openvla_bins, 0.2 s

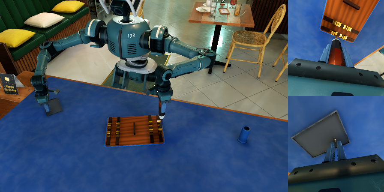R -589 78 1298, -3 77 63, 26 62 -74, 9. L 91 58 1064, 3 77 64, -21 -63 75, 31. Base. Camera 1663, -3 -76 -64

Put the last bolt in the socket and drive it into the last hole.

128 128 128 128 128 128 22 128 128 127 128 128 128 0 128 128 128
